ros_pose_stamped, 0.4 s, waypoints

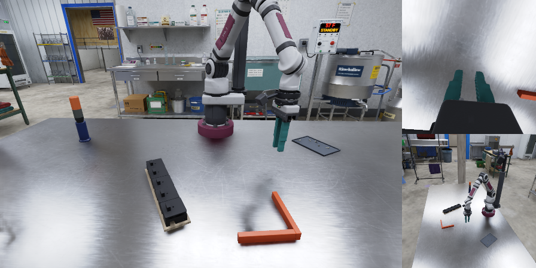R 313 197 847, 1 -2 -100, 97 22 0, 19. Camera 896 -5 1137, -91 -7 -40, -7 100 -1
pose: {position: {x: 0.3132, y: 0.1969, z: 0.8466}, orientation: {x: 0.623, y: 0.782, z: -0.004, w: 0.007}}
gripper: {position: 0.0189}

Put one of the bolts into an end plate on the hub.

pose: {position: {x: 0.2304, y: 0.3015, z: 0.8339}, orientation: {x: 0.427, y: 0.904, z: -0.004, w: -0.001}}
